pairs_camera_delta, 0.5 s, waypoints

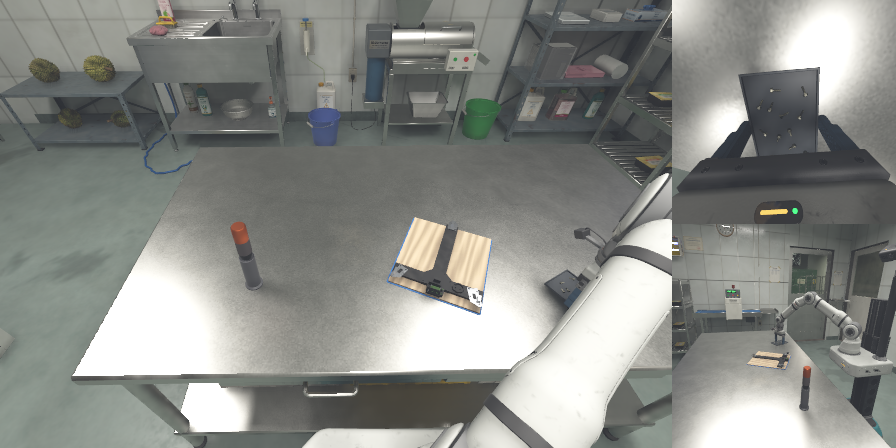R 638 181 834, 0 72 69, 88 -33 35, 96. Base. Head 0 43. Camera 731, 0 -73 -69

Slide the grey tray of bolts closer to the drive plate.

position x=-41 y=+25 z=-26 rotation rx=-0.3 ry=-8.3 rz=-7.5 grip=-10 | base forward=+0 left=+0 turn_left=+0.0
